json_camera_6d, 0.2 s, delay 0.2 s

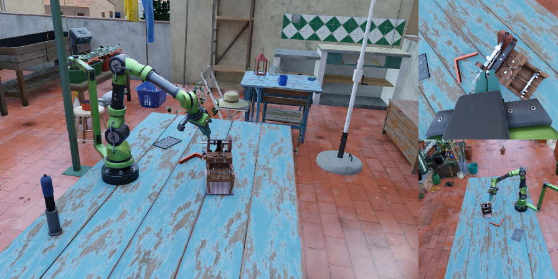R -11 -32 1512, 34 57 75, 74 34 -59, 6. Camera 811, 4 -92 -40
{"arm": {"position": [-0.011, -0.032, 1.512], "rotation": [0.587, -0.749, 0.307, 0.737, 0.337, -0.587], "gripper": 0.006}}

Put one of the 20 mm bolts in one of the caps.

{"arm": {"position": [-0.010, -0.026, 1.511], "rotation": [0.588, -0.749, 0.307, 0.735, 0.337, -0.588], "gripper": 0.000}}
